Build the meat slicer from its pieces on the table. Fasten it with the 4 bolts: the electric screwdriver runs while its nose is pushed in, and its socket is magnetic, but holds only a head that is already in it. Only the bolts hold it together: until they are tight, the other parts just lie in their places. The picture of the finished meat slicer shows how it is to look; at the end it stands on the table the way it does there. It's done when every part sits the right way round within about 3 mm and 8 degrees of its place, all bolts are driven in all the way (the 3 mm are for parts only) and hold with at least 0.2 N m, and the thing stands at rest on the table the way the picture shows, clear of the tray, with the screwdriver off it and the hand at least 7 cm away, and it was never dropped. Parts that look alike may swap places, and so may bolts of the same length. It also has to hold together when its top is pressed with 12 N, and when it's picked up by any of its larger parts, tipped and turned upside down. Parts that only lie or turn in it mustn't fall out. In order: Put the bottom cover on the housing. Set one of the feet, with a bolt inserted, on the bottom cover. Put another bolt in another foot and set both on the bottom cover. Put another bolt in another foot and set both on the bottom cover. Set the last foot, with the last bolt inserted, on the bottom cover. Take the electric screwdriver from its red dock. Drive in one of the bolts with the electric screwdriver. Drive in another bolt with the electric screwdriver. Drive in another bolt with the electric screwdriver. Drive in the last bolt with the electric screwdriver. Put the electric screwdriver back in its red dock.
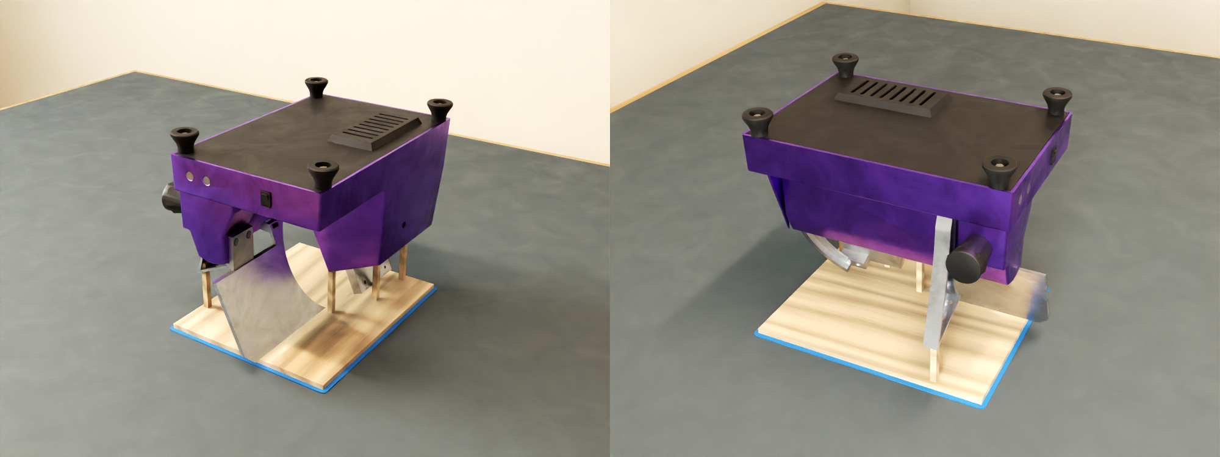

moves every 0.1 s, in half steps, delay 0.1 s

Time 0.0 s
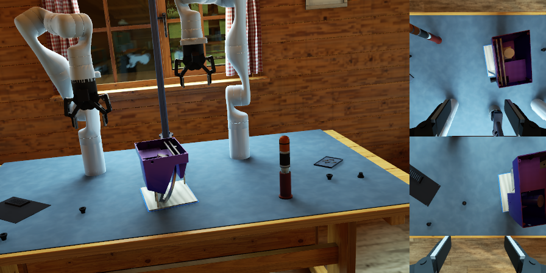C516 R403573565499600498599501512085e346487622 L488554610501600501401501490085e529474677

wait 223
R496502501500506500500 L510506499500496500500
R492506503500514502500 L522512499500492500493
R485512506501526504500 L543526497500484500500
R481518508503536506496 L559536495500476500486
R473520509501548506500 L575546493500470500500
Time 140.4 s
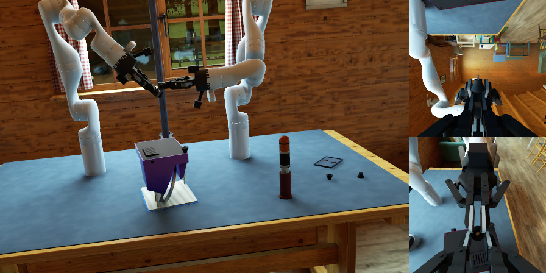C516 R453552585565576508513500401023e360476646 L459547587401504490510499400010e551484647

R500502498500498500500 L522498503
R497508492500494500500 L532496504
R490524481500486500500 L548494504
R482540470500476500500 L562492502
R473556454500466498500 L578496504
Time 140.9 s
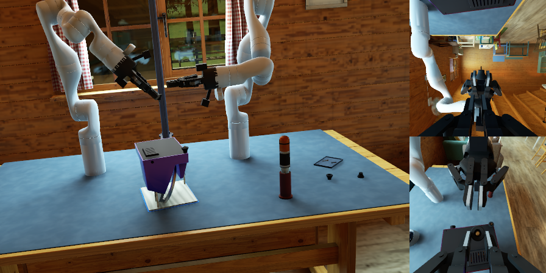C516 R452556582564576512520499402023e359478641 L468546588401504490510499401010e553484649

R468566446500458498500 L590504507502500498503
R465576437502454500500 L596518508503500494500
R466580433500452500500 L596530510501500490506
R464582433500452500500 L595546512501500488500
R462578435500454500500 L593558512504500486503
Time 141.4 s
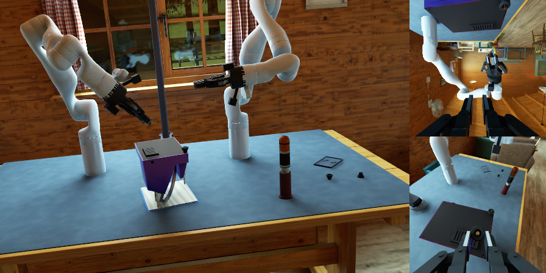C516 R444574566555575536556498417023e356494607 L492550590401510488512499401016e559484653

R463574439500458502500 L592566509504498486500
R470566448500466502500 L590568509504498484504
R480554467500474502500 L590568509504498484500
R488540482500484500500 L589566511504498484503
R497528494 L593566512504498484500e532520488
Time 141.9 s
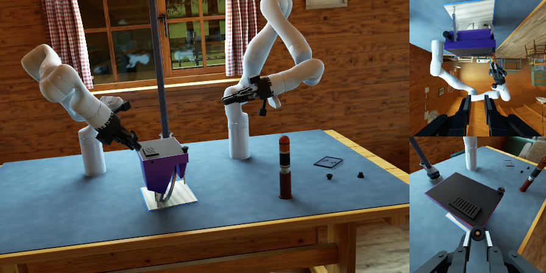C516 R436592553541575552579498439023e364521582 L518569593404524486515501401026e571490651

R500518498 L591564513504498482503
R502510500 L589564513504498482500
R500506500 L587564511504498484503
L591562511504498484500
L594560510502498484500
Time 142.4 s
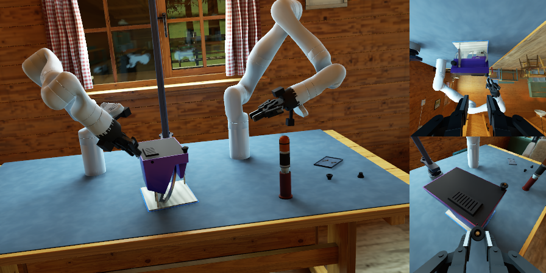C516 R436595553541575552580498440023e364523581 L540584596408536485517502401032e579494649

L596562508502498482500
L594566508504498484500
R500500500 L592564509504496484500
L589564511504496484503
L589562511502496482500e531532490
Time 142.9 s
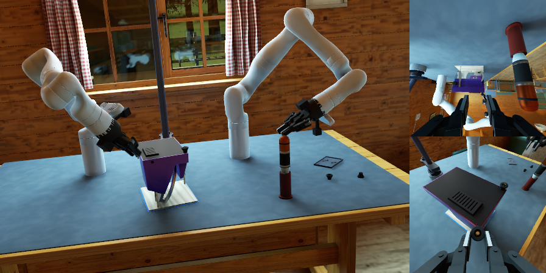C516 R436595553541575552580498439023e364522581 L565601599415549483520502402032e590503647

L590562509502498484504
L589560511504496484500
L587562513504496484505
L585566513502496482500
L585570511502496482500
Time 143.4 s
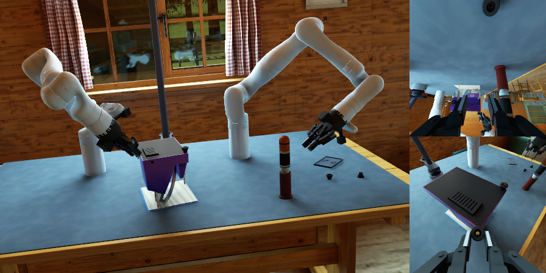C516 R436595553541575552580498439023e364522581 L588617602423561482523501403037e600513646

L587568511504496484500
L586562509504496484500e530546490
L578558508502496486500
L566550506501498488504
L548536506501498490500
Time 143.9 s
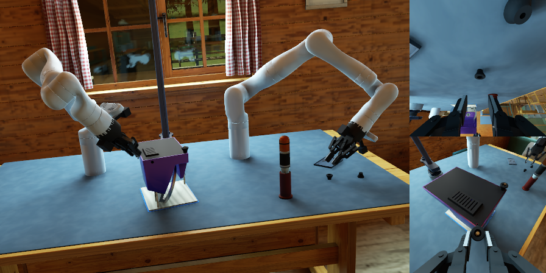C516 R436595553541575552580498439023e364522581 L610634604432571481527500404037e609525645

L528518501
L512506501500500496500
hold
L498498498500500498497
hold
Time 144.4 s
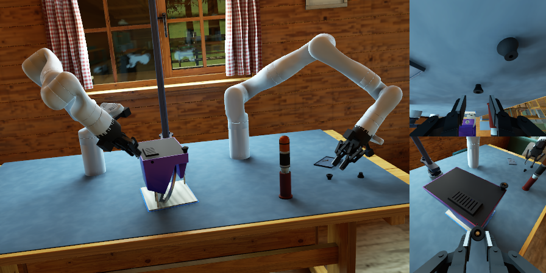C516 R436595553541575552580498439023e364523581 L616638605435574482527500404041e611529645

L500500500
hold
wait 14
L498502498
L494506497500500500497
L488514497
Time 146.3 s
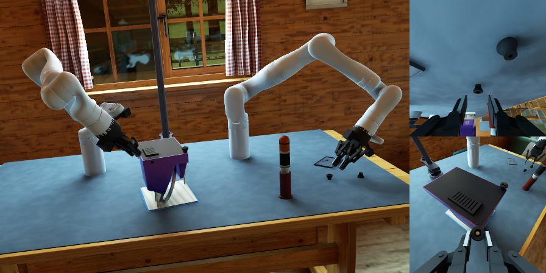C516 R436595553541575552580498439023e364523581 L616638605435574482527500404038e611529644

L484520496500500500506
L483522494
L483522494
L482520496
L484518496
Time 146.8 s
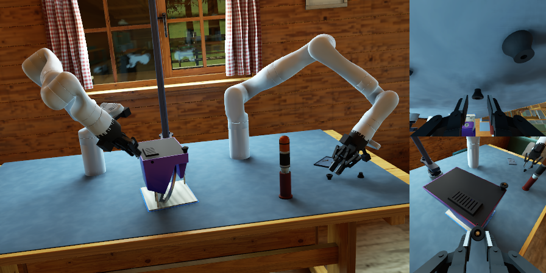C516 R436595553541575552580498439023e364523581 L612643604435574482527500404034e611530643

L486514496
L492510499
L498504500
hold
L500500500500500500466
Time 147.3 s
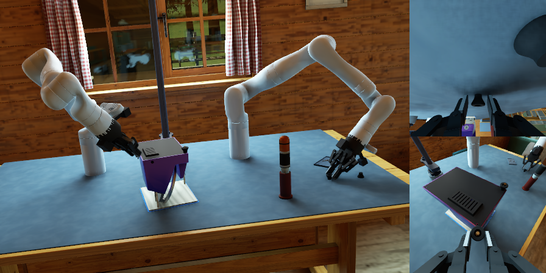C516 R436595553541575552580498439023e364523581 L609646603435574482527500404034e611530642

hold
hold
hold
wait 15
R502500502
R505502507
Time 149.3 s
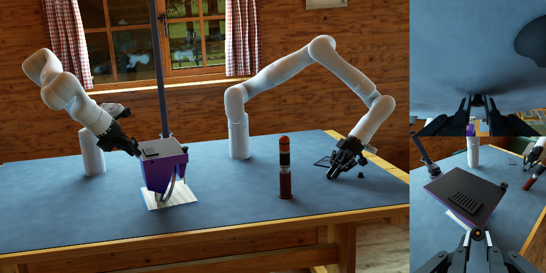C516 R436595553541575552580498439023e364523581 L609646603435574482527500404023e611530642

R510502513
R514504518500500502500
R516504518
R512506516
R507508511
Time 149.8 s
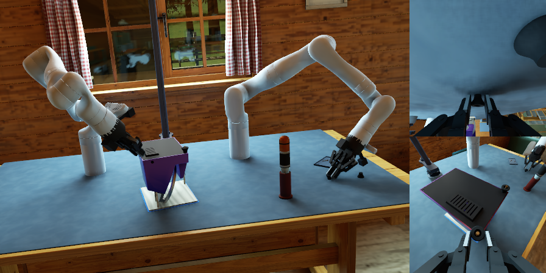C516 R439596556540576552580499440023e365521582 L609646603435574482527500404023e611530642

R503508506
R501508504
R502510502
R500510500
R500510500
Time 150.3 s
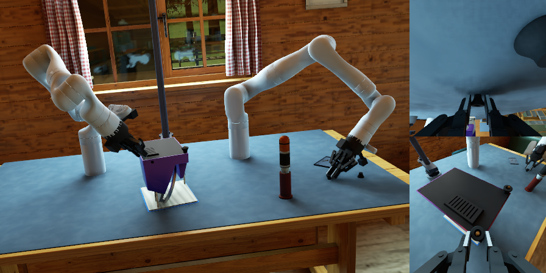C516 R440598558540576552580499439023e364520583 L609646603435574482527500404023e611530642

R498506500
hold
hold
hold
hold
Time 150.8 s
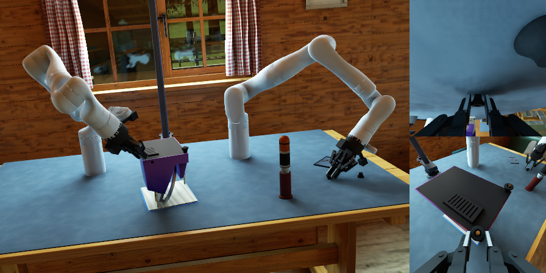C516 R440599558540575552580499439023e364520582 L609646603435574482527500404023e611530642

hold
hold
hold
hold
hold
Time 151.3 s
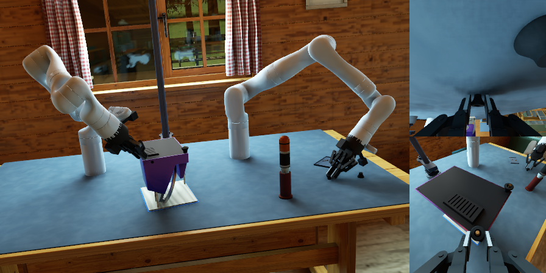C516 R440599558540575552580499439023e364520582 L609646603435574482527500404023e611530642

hold
hold
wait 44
R500500500498500500515
R500500500498500500510 L500496500
R500500498 L500488500
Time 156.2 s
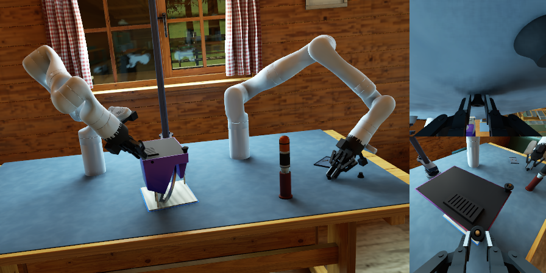C516 R440599558540576552580499439023e364520582 L609646603435574482527500404023e611530642

R499496496 L500478500
R497490494 L496468501
R491482489 L488460501
R486472484500502500500 L478450497500504500500e472462497
R476462483500506500500 L458444495500508500500
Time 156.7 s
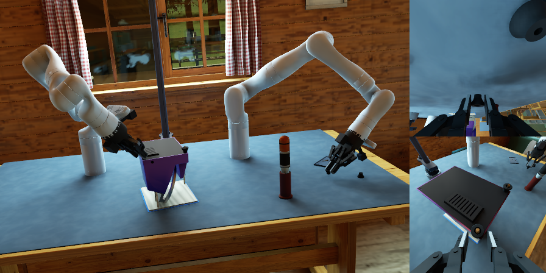C516 R439597557540576551580499439033e364520582 L608640603435574482527500404023e608525643

R469454490500510502504 L438438494500510500500
R457444507500518502500 L422434494502512498500
R449434524500528502503 L414432491502514500500
R435428536498536502500 L413434487500514500500
R432426546498540502500 L419438490500514498500
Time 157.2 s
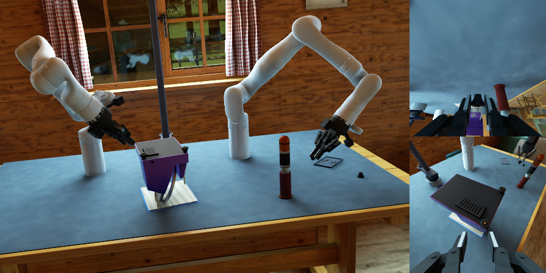C516 R428582557547577543568499427036e351504597 L589621601434575489517500401023e591506643

R431428550500544502500 L414436491500514498500e429446501
R435428550500544500500 L412434493502514500500
R435426550500542498504 L412432491502512500500
R436426548502542496500 L413432489500514500500
R440432545502538496500 L412430491500514498500
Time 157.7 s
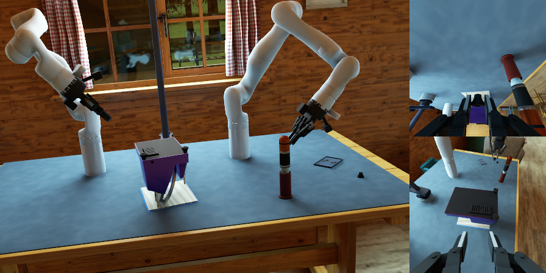C516 R411565569559577524538499408036e343485627 L568606599434575496506500400023e576495645

R449442536502532496500 L412434497500514500500
R465460526502522498500 L410446497500514500500
R478476515502514498500 L407464499500514500500
R491488509 L402482494500512500500
L396494491500512502500
